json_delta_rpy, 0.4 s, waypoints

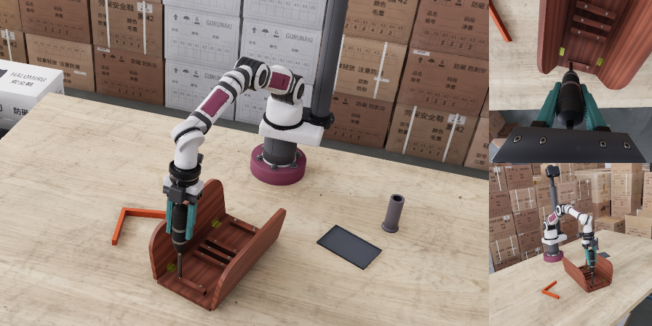R 554 -128 183, 13 -2 -99, 14 99 0, 37. Camera 1606 226 1195, -79 -16 -59, -25 97 7

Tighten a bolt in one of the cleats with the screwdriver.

{"arm": {"position": {"x": 1.6, "y": 0.7, "z": -2.9}, "rotation": {"roll": 0.0, "pitch": 0.1, "yaw": 0.0}, "grip": 0.34}}
